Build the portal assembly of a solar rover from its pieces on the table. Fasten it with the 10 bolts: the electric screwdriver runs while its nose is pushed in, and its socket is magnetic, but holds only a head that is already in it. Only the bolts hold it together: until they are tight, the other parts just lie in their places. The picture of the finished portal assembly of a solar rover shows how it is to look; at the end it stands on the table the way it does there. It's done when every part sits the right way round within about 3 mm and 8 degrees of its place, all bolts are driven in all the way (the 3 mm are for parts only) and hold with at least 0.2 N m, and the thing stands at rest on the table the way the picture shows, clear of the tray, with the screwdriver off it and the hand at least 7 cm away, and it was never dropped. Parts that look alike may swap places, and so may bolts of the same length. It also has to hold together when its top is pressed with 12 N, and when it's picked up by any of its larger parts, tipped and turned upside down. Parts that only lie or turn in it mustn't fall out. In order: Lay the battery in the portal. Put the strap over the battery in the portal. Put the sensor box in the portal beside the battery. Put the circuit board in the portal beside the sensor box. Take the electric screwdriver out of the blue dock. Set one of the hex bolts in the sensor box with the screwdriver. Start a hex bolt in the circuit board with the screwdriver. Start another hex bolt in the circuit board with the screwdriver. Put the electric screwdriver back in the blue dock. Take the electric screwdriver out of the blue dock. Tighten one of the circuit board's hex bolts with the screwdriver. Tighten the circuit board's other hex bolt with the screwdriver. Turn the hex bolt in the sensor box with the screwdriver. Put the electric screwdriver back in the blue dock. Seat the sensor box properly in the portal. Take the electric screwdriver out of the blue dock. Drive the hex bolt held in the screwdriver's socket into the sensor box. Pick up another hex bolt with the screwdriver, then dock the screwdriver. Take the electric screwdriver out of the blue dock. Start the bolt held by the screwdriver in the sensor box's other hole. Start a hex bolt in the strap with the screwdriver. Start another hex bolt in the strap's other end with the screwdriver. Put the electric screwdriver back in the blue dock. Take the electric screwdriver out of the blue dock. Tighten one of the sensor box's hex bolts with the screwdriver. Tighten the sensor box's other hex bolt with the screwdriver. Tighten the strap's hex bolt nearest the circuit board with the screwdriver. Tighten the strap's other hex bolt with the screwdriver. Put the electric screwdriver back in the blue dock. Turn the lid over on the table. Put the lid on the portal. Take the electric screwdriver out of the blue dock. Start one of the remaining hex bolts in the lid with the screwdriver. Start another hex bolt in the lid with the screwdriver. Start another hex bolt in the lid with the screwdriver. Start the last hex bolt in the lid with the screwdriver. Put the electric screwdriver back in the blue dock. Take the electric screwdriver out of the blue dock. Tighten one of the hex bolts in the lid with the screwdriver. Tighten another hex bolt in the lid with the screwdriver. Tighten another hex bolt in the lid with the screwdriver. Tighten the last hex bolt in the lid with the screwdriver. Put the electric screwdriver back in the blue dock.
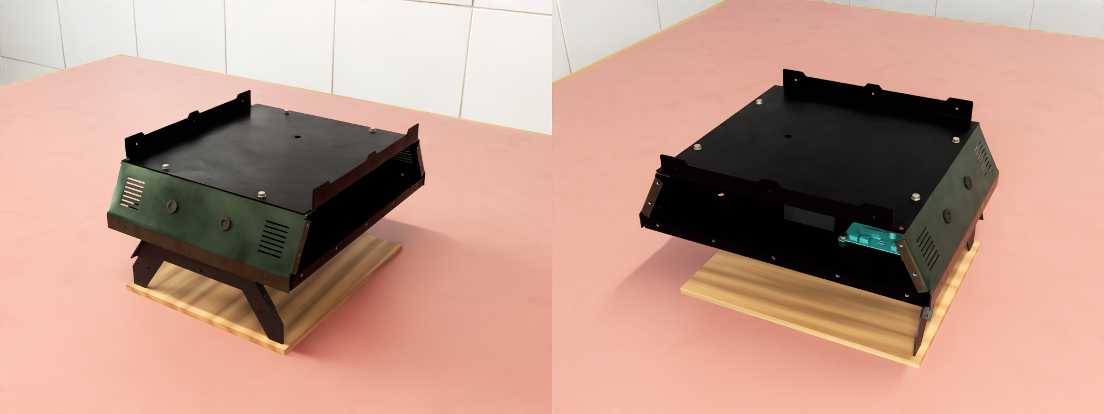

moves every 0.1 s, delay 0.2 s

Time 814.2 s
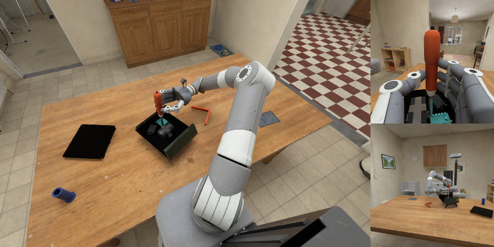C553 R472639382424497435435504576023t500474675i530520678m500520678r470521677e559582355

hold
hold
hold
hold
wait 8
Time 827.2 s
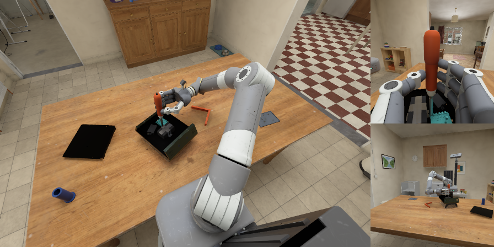C553 R472640381424497435435504576023t500474675i530520678m500520678r470521678e559582355

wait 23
Rt500522491
hold
hold
hold
hold
hold
hold
hold
hold
hold
hold
hold
hold
hold
hold
hold
R500499500
R499499500
hold
hold
R500499500
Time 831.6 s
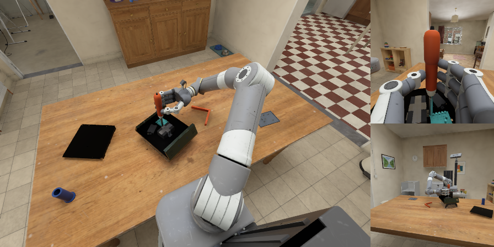C553 R472641382424497435435504576023t500474675i530520678m500520678r470521678e559583355

hold
hold
hold
hold
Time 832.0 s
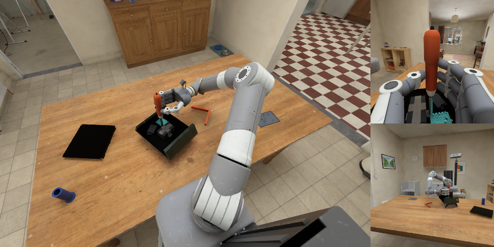C553 R472641382424497435435504576023t500474675i530520678m500520678r470521678e559583355

hold
hold
hold
hold
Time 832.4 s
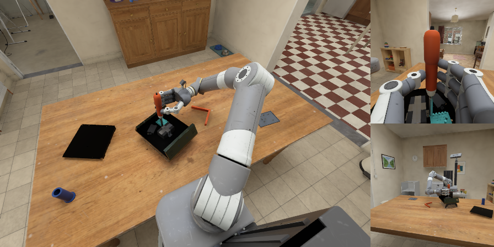C553 R472641382424497435435504576023t500474675i530520678m500520678r470521678e559582355

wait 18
Ri500487495
hold
hold
hold
hold
hold
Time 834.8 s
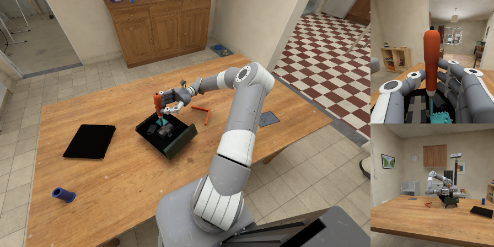C553 R472641382424497435435504576023t500474675i530520678m500520678r470521678e559583355

hold
hold
hold
hold
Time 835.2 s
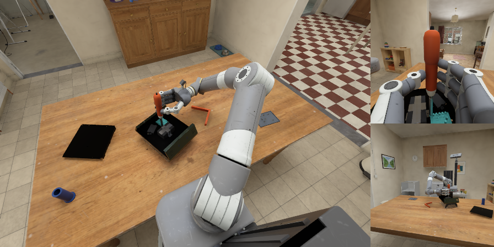C553 R472641382424497435435504576023t500474675i530520678m500520678r470521678e559582355

hold
hold
hold
hold
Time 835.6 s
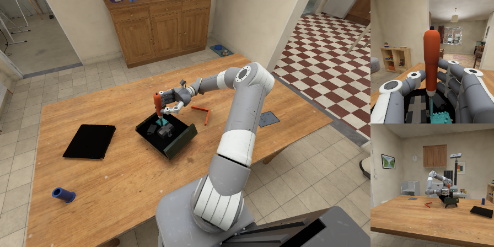C553 R472641382424497435435504576023t500474675i530520678m500520678r470521678e559582355

R500500500
R500502501
R500503501
R500502500
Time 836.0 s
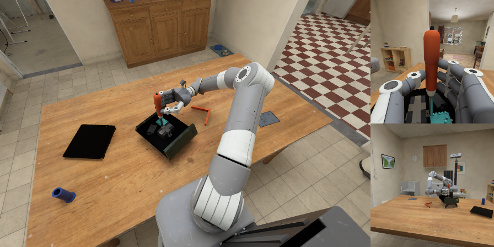C553 R472641382424497435435504576023t500474675i530520678m500520678r470521678e559583356

R501501500
R501502500
hold
hold
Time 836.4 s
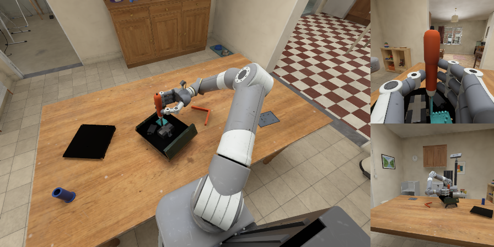C553 R472642382424497435435504576023t500474675i530520678m500520678r470521678e559584356

R500501499
hold
hold
hold
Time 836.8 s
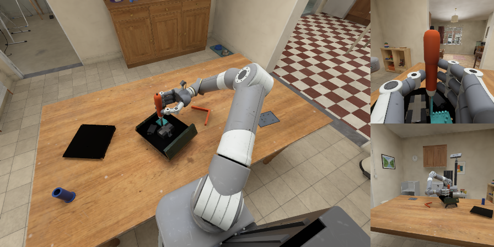C553 R472642382424497435435504576023t500474675i530519678m500520678r470521678e559584356

hold
hold
hold
hold
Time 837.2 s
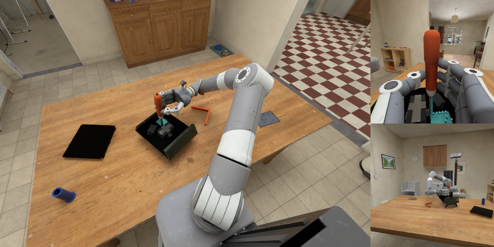C553 R472642382424497435435504576023t500474675i530519678m500520678r470521678e559584356

hold
hold
hold
hold
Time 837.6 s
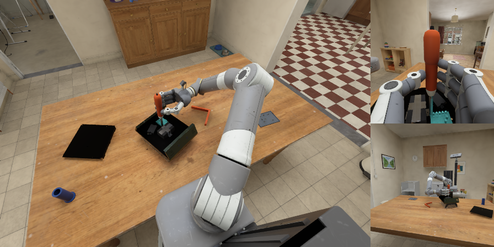C553 R472642382424497435435504576023t500474675i530519678m500520678r470521678e559584356

hold
hold
hold
hold
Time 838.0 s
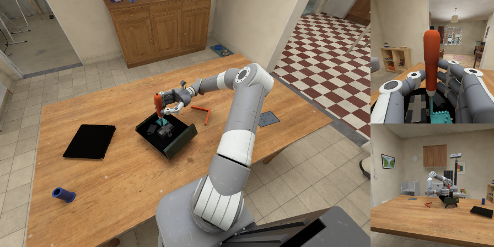C553 R472642382424497435435504576023t500474675i530519678m500520678r470521678e559584356

hold
hold
hold
hold
